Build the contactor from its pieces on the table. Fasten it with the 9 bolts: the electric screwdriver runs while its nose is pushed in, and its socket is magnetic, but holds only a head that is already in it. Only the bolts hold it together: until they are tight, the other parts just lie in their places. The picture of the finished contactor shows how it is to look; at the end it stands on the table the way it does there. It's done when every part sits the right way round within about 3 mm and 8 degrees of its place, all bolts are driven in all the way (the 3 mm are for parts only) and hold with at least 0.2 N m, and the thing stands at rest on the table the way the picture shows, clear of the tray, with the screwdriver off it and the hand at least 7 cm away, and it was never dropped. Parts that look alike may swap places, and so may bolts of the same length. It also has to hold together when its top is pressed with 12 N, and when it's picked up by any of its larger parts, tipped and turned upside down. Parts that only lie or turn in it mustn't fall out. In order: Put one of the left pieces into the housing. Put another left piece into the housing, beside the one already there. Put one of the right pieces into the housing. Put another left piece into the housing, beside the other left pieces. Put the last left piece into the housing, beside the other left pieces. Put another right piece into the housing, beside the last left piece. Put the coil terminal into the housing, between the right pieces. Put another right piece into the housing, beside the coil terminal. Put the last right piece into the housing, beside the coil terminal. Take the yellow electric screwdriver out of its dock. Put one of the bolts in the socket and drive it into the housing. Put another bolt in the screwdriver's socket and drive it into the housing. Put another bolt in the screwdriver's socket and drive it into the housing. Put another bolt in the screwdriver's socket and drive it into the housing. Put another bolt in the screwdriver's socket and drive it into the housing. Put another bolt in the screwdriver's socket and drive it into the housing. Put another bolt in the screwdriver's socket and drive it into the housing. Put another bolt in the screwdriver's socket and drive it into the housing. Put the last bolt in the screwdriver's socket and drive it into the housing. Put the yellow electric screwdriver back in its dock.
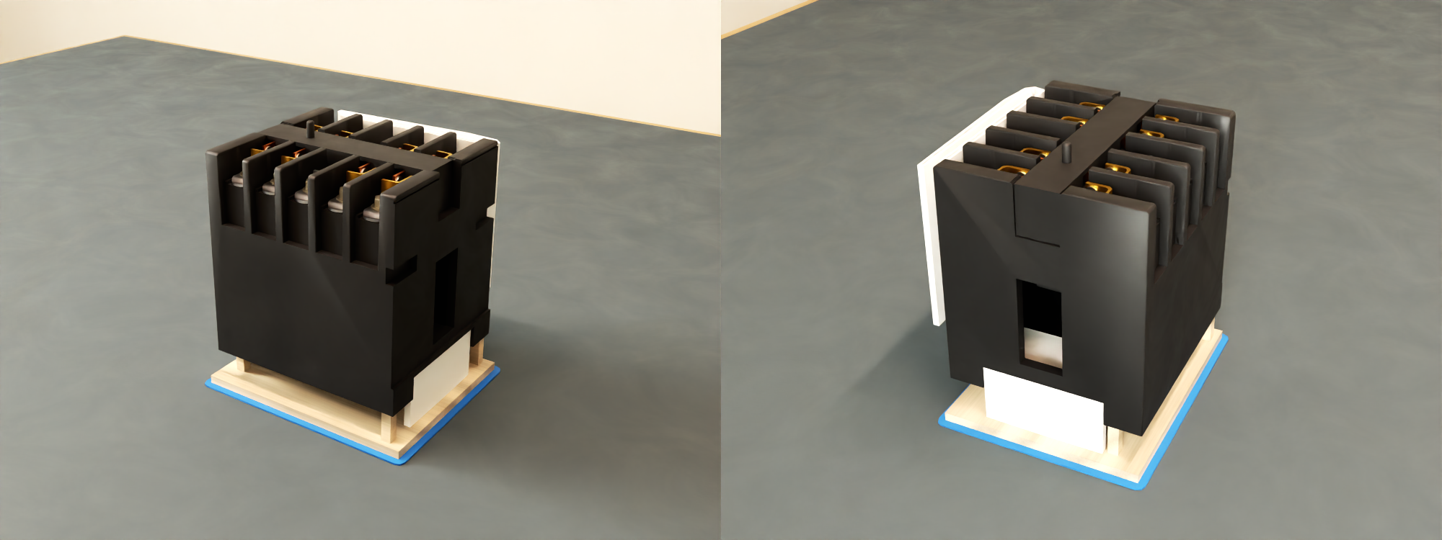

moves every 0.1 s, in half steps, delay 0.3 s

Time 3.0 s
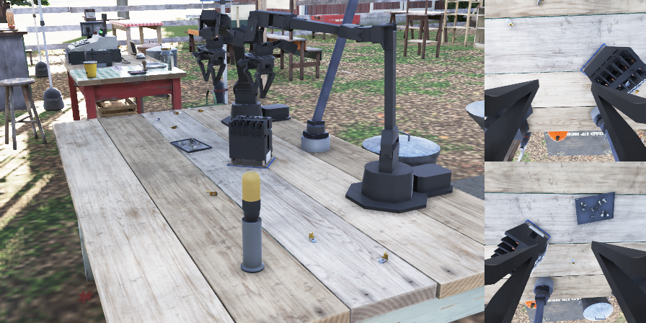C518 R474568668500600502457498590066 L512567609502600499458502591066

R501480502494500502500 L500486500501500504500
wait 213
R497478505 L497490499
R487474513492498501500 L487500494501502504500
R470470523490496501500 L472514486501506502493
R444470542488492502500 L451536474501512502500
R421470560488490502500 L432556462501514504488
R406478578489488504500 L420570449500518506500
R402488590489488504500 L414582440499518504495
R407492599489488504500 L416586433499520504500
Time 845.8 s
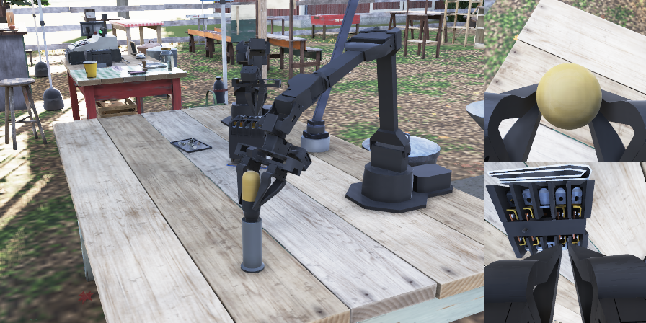C518 R511588640500599484596495471008 L507596477465586462424497565036

L496346495
L497342497
L498344501
L498354501491498510500
L498382501492498509500
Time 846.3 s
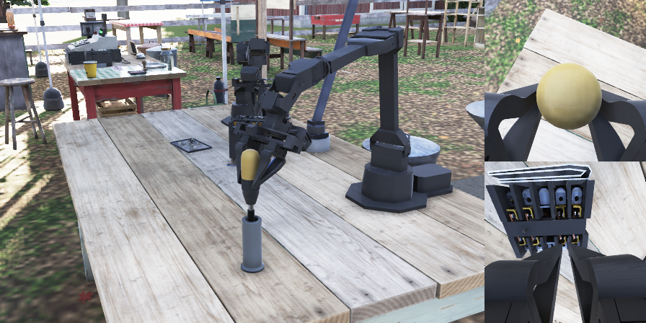C518 R511588640500599484596495471008 L506581477464585462424497565036

L497408499492498507500
hold
hold
hold
hold
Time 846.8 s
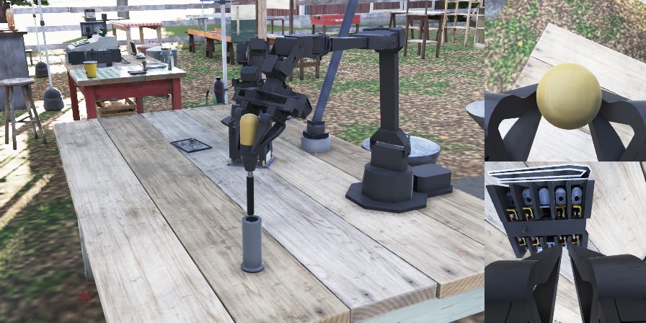C518 R511588640500599484596495471008 L506567477465585461423497564036

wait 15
L494460500494500508500
hold
hold
hold
hold
hold
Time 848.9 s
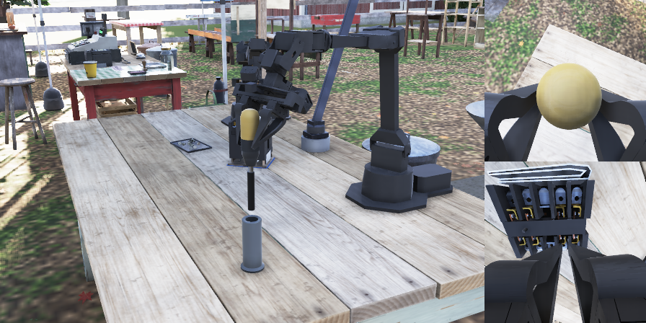C518 R511588640500599484596495471008 L507566477465585461423497564036

R499474498494502500500
R495468497493506498500
R484456501492520496503
R466436505490542491500
R441428512489568487504
R415428516488594483500
R400436521488612483505
R393456526490620482500
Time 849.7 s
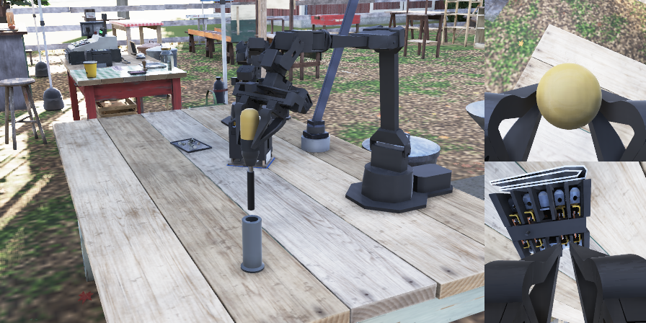C518 R508587641500599485589493455015 L507566477465585461423497564036

R396474529492622482505
R398484534492624482500
R400488540492624482504
R403490545492624482500
R407492548492624482505
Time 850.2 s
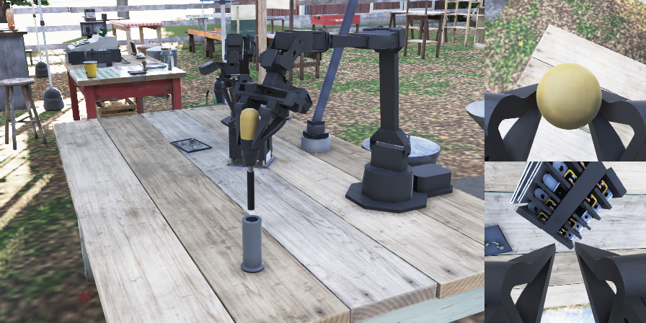C518 R489586645499599485526486405025 L507566477465585461423497564036

R410494553492624484500
R416496558492624484504
R419500561493622485500
R422500564493622485504
R424502568491624486500
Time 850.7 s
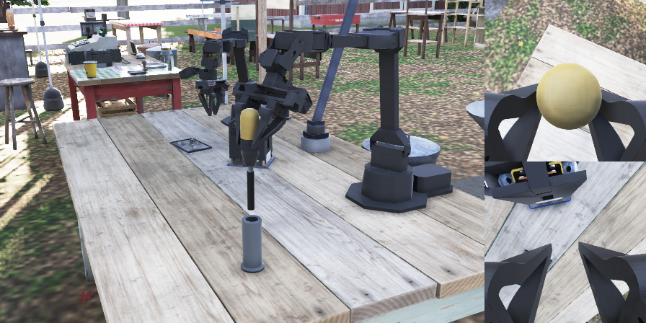C518 R471592654498599487442488420038 L507565477465585461423497564036

R426504574492624488500
R429504577492624488500
R434506579492624490500
R441506581492624490500
R446508584492622490500
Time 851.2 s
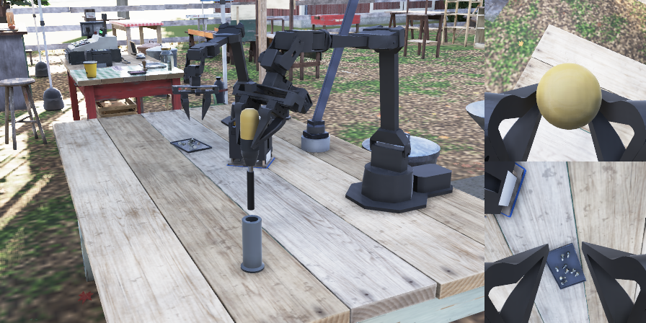C518 R457599667497599490400497493042 L507565477465585461423497564036

R452508584493620492500
R460504575493606492500
R469498559494584496500
R480492541493556498500
hold
